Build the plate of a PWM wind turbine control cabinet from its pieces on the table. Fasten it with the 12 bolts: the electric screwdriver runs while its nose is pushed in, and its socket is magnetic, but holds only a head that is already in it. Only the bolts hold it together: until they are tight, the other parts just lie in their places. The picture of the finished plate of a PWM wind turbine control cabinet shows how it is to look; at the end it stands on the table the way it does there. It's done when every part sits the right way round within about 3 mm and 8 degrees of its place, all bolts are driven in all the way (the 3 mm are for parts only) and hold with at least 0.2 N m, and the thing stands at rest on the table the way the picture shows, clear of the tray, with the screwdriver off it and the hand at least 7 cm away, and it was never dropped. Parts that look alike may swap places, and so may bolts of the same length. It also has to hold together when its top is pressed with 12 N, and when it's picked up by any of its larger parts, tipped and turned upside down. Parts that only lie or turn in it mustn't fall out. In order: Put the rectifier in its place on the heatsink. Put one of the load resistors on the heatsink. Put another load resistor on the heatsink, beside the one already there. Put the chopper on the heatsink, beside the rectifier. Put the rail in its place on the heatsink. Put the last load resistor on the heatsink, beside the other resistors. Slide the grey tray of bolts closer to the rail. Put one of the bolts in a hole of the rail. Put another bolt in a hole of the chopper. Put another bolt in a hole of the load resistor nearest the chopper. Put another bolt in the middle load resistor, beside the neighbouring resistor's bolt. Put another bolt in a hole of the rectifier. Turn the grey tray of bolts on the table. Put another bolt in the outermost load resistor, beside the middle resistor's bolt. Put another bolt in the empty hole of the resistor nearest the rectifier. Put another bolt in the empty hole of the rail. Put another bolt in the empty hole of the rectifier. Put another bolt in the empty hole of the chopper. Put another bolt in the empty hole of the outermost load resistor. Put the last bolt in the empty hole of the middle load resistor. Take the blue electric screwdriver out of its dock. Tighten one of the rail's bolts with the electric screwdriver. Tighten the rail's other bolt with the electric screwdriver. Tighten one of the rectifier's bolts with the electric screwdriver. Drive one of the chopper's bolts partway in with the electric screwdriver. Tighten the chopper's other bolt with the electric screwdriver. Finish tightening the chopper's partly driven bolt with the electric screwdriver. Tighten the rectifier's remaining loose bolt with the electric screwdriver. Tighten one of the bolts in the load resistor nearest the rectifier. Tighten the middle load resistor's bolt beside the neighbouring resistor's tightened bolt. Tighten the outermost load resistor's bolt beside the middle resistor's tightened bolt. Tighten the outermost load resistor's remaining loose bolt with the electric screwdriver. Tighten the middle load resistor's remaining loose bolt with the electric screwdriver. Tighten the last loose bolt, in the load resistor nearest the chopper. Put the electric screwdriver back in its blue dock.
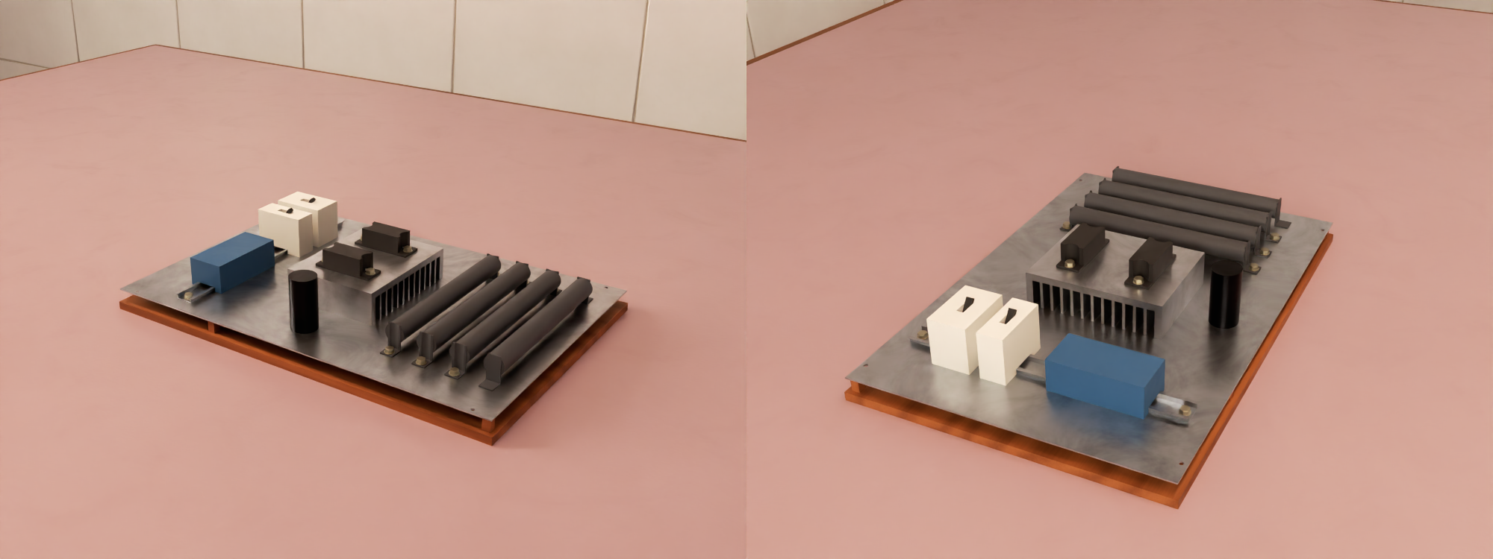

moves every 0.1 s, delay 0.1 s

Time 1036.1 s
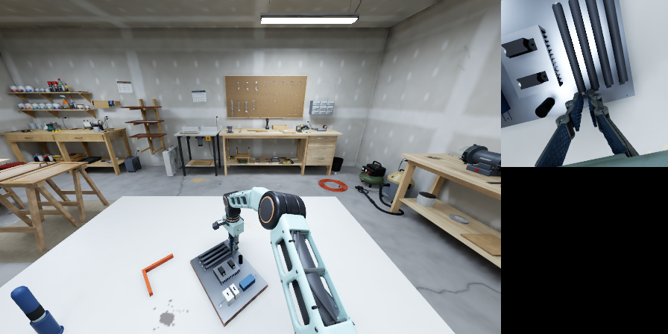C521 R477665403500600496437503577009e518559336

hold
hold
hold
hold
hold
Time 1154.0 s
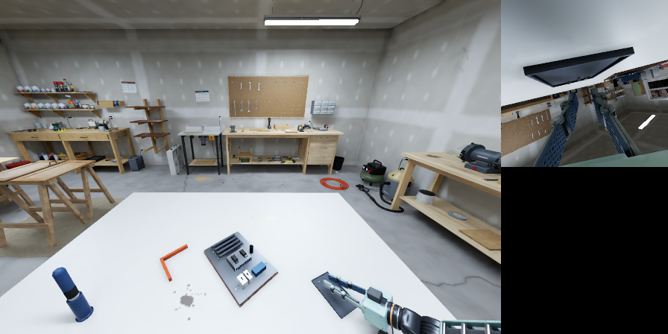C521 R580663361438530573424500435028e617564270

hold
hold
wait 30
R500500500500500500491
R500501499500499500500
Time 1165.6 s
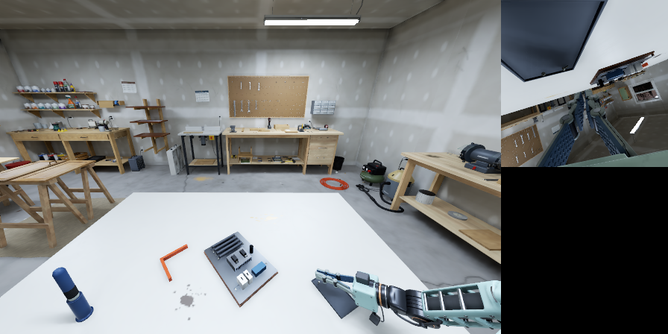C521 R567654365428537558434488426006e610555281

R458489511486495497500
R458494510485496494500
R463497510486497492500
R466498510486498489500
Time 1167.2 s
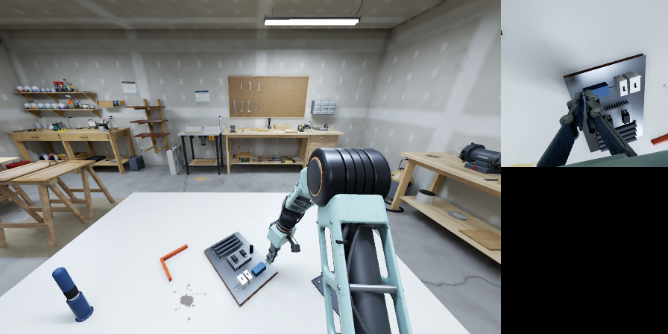C521 R518650378481598506425490435006e535523309

R486502504493501485500
R489502503495501488500
R492502502496500492500
R495501501497500495500
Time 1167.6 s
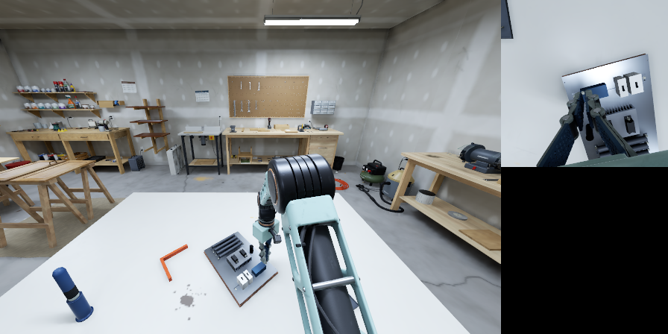C521 R513650380502600497423500436006e519527313

R498501500
R499500500
hold
hold
hold
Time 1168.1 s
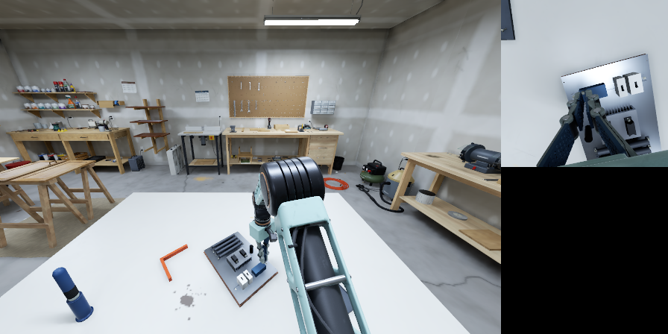C521 R512651380505600495423501436006e516529314

B500501500
B502505500
B504511500
B507518500
B509523500
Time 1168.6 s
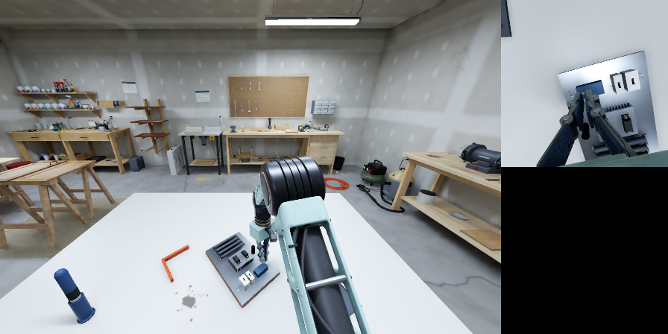C521 R511651380505600495423501436006e517529314

B511528500
B512531500
B512533500
B512533500
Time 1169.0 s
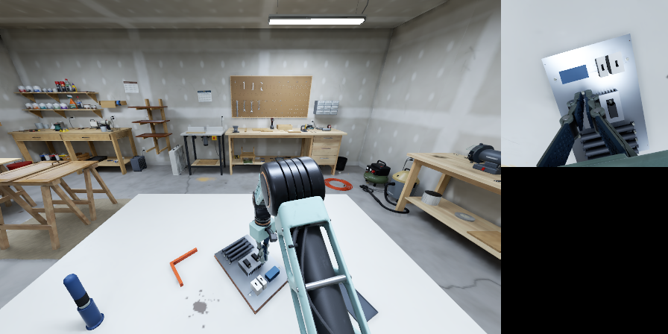C521 R512651380505600495423501436006e518529313

B513534500
B512532500
B511529500
B509523500
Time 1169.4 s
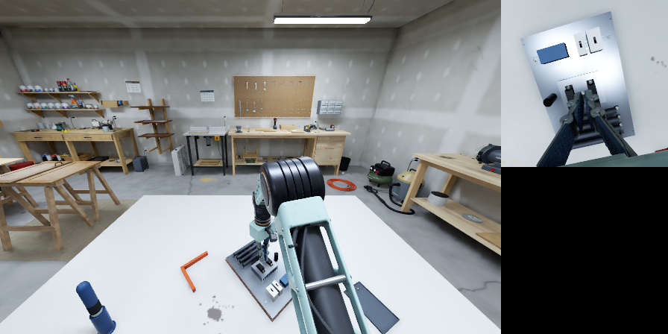C521 R512651380506600495423501436006e518529313

B507519500
B505513500
B503507500
hold
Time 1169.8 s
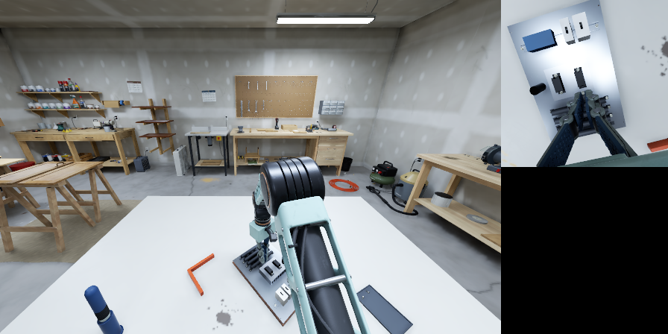C521 R512651380506600495423501436006e517529314

hold
hold
hold
hold
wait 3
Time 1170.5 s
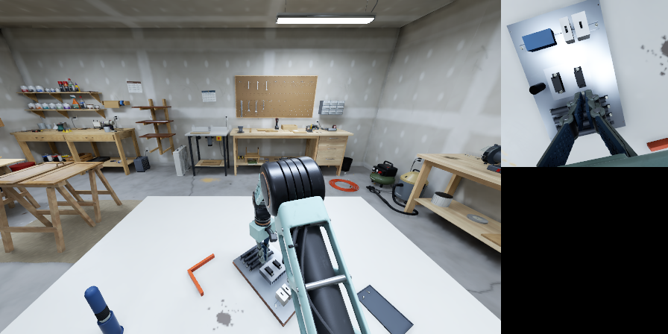C521 R512651380505600495423501436006e516529314

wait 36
R500501500
R501503499
R502507499
R502510498
R502511498
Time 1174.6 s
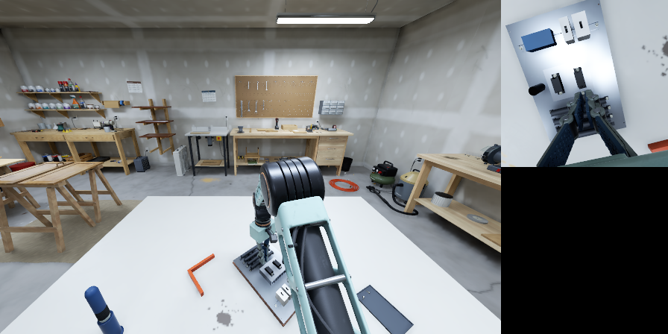C521 R512652380505600495423501436006e516530315

R502509498
R502507499
R501504499
R500502500
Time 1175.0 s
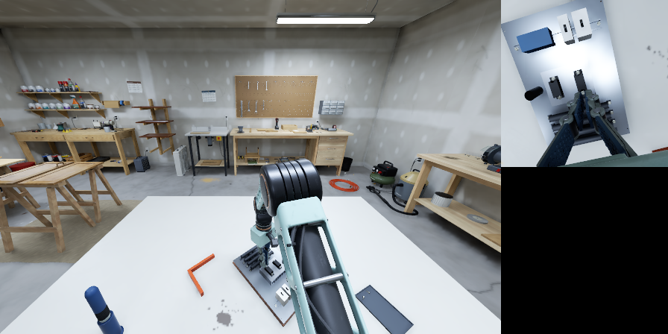C521 R513656379505600495423501436006e516531316

hold
hold
hold
hold
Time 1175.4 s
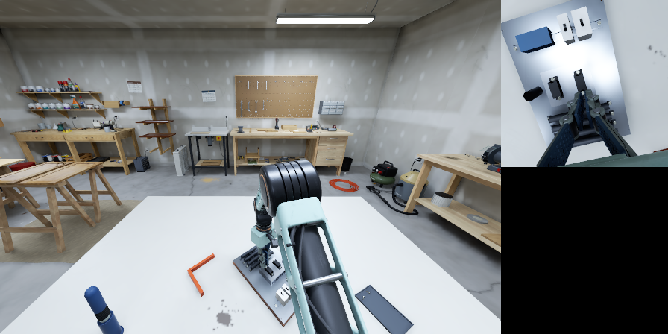C521 R513657379505600495423501436006e516531316

hold
hold
hold
hold
